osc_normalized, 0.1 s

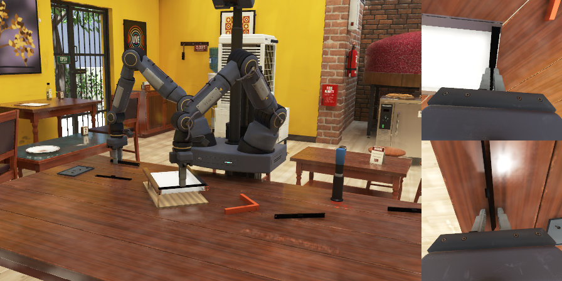R 147 -560 13, 0 1 -100, 100 1 0, 26. L 508 21 87, 0 0 -100, 72 70 0, 7. Base. Camera 1742 725 535, -88 -42 -20, -44 90 2

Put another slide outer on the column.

[0.000, 0.000, 0.000, 0.000, 0.000, 0.000, 0.99, 0.000, 0.000, 0.000, 0.000, 0.000, 0.000, 1.00, 0.000, 0.000, 0.000]
